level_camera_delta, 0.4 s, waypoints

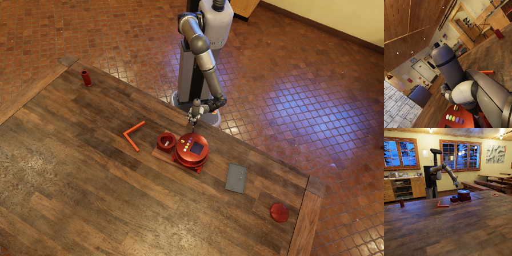R 101 942 613, -25 -9 -97, -97 7 24, 0, tips 14 40 101, 18 46 104, 4 45 103, -11 43 102. Base. Camera 1168, 9 85 52, 100 -10 0

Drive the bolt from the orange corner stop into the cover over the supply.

R500500491507500500500t504506499i499491497r500500500 B500500500
